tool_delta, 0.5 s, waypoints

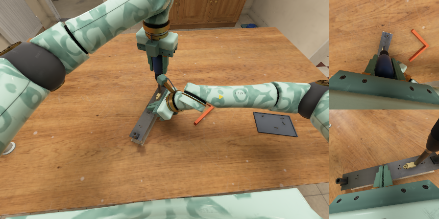R -52 451 302, -66 69 30, 42 0 91, 2. L -21 325 380, 0 100 0, 93 0 -36, 37. Base. Camera 515, 0 84 54, 100 0 0

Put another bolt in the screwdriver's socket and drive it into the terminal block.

R498502502499498500498 L500499491500501500490 B500500500
